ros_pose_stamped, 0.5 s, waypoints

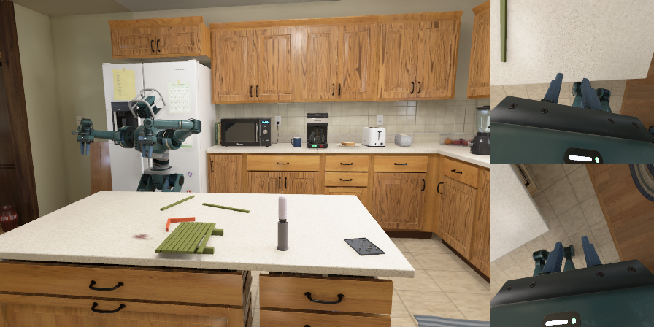R 425 -268 262, 17 0 -98, 0 -100 0, 36. L 425 264 264, 17 0 -98, -1 -100 0, 36. Base. Camera 2109 1625 542, -91 -37 -16, -37 93 -2
right_pose: {position: {x: 0.4248, y: -0.2679, z: 0.2624}, orientation: {x: 0.996, y: 0.001, z: 0.087, w: 0.000}}
right_gripper: {position: 0.0357}
left_pose: {position: {x: 0.4249, y: 0.2642, z: 0.2635}, orientation: {x: -0.996, y: 0.003, z: -0.087, w: 0.001}}
left_gripper: {position: 0.0356}
base: {forward: 0.0000, left: 0.0000, turn_left: 0.000}

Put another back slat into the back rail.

right_pose: {position: {x: 0.4243, y: -0.2673, z: 0.2629}, orientation: {x: 0.996, y: 0.001, z: 0.087, w: 0.001}}
left_pose: {position: {x: 0.4245, y: 0.2648, z: 0.2636}, orientation: {x: -0.996, y: 0.003, z: -0.088, w: 0.000}}
base: {forward: -0.0200, left: 0.0868, turn_left: -0.087}
